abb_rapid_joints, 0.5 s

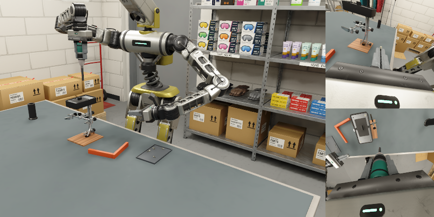R joints 110 37 -85 99 -72 104 -115, 420 -142 385, 1 0 -100, 0 -100 0, 34. L joints 19 54 -47 97 -39 51 -102, 382 115 134, 9 -98 -18, -100 -9 -1, 2. Torso joints 437. Base. Camera 1419 835 595, -83 -44 -33, -48 88 2
T_ROB_R: MoveAbsJ [110.2,36.9,-84.9,98.9,-71.5,104.0,-115.0], vmax, fine, tool0;
T_ROB_R: g_MoveTo 34.0;
T_ROB_L: MoveAbsJ [19.4,54.2,-47.0,97.0,-38.5,50.9,-101.6], vmax, fine, tool0;
T_ROB_L: g_MoveTo 1.8;
Set_torso [436.6];
Set_base [0.0,0.0,0.0];

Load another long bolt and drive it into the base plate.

T_ROB_R: MoveAbsJ [110.3,37.1,-84.8,98.7,-71.5,104.4,-115.3], vmax, fine, tool0;
T_ROB_R: g_MoveTo 0.0;
T_ROB_L: MoveAbsJ [19.5,54.4,-46.9,97.3,-38.5,50.8,-101.3], vmax, fine, tool0;
T_ROB_L: g_MoveTo 0.4;
